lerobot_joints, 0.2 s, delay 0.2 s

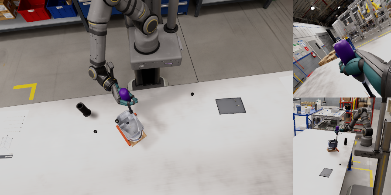R joints 58 31 15 121 86 74 -68, 447 -75 276, 20 96 -18, 98 -20 2, 0, tips 14 49 98, 18 55 103, 3 39 101. Torso joints 582. Base. Camera 754 -33 870, -46 0 -89, 9 100 -4
{"j1.pos": 58.0, "j2.pos": 31.4, "j3.pos": 15.1, "j4.pos": 120.8, "j5.pos": 86.5, "j6.pos": 74.5, "j7.pos": -68.3, "grip.pos": 0, "thumb_x.pos": 14.1, "thumb_y.pos": 49.0, "thumb_z.pos": 97.5, "index_x.pos": 17.9, "index_y.pos": 55.2, "index_z.pos": 103.2, "middle_x.pos": 3.2, "middle_y.pos": 39.1, "middle_z.pos": 100.9, "t1.pos": 582.2, "forward.pos": 0.0, "left.pos": 0.0, "turn_left.pos": 0.0}

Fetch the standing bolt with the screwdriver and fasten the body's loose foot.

{"j1.pos": 57.9, "j2.pos": 31.9, "j3.pos": 14.9, "j4.pos": 120.7, "j5.pos": 86.4, "j6.pos": 74.2, "j7.pos": -68.6, "grip.pos": 0, "thumb_x.pos": 16.9, "thumb_y.pos": 70.3, "thumb_z.pos": 83.2, "index_x.pos": 17.7, "index_y.pos": 48.6, "index_z.pos": 102.4, "middle_x.pos": 4.4, "middle_y.pos": 31.8, "middle_z.pos": 97.1, "t1.pos": 581.8, "forward.pos": 0.1, "left.pos": -0.2, "turn_left.pos": 0.0}
